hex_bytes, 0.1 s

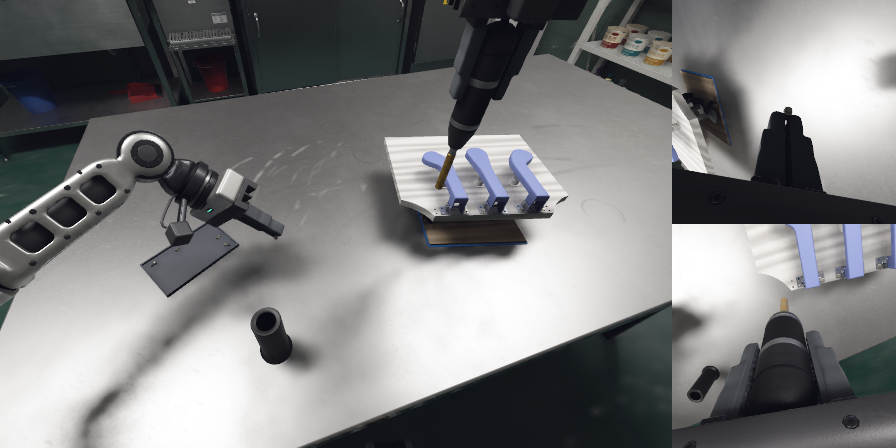R 164 152 349, -3 100 5, 100 3 3, 37. L -104 384 334, 71 70 1, -67 68 30, 2. Base. Head -4 48. Camera 1221, 0 74 67, 100 0 0

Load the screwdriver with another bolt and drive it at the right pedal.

80C6DE8117F07E3802C1F7F47B382B87E7F4661FFC800800800800800
